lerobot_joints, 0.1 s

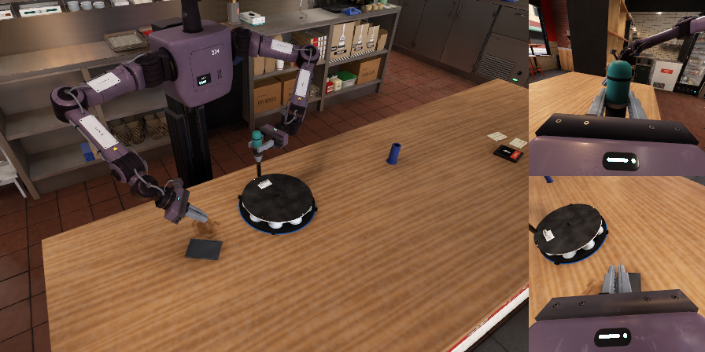R joints 85 85 -108 94 -24 27 -118, 535 -368 141, 51 57 -65, 73 -68 -2, 5. L joints 78 43 -114 101 22 31 -108, 468 -66 240, 4 -100 0, -100 -4 0, 36. Torso joints 719. Base. Camera 1197 -748 928, -55 54 -64, 70 71 0
{"right_j1.pos": 84.5, "right_j2.pos": 84.6, "right_j3.pos": -108.3, "right_j4.pos": 94.2, "right_j5.pos": -24.5, "right_j6.pos": 27.1, "right_j7.pos": -117.5, "right_grip.pos": 4, "left_j1.pos": 77.5, "left_j2.pos": 43.2, "left_j3.pos": -114.5, "left_j4.pos": 100.7, "left_j5.pos": 22.0, "left_j6.pos": 31.3, "left_j7.pos": -107.6, "left_grip.pos": 32, "t1.pos": 719.5, "forward.pos": 0.0, "left.pos": 0.0, "turn_left.pos": 0.0}

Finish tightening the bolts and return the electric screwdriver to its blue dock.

{"right_j1.pos": 84.5, "right_j2.pos": 84.6, "right_j3.pos": -108.3, "right_j4.pos": 94.1, "right_j5.pos": -24.4, "right_j6.pos": 27.2, "right_j7.pos": -117.5, "right_grip.pos": 7, "left_j1.pos": 78.3, "left_j2.pos": 45.3, "left_j3.pos": -116.8, "left_j4.pos": 101.4, "left_j5.pos": 20.8, "left_j6.pos": 38.0, "left_j7.pos": -109.2, "left_grip.pos": 1, "t1.pos": 719.4, "forward.pos": 0.0, "left.pos": 0.0, "turn_left.pos": 0.0}
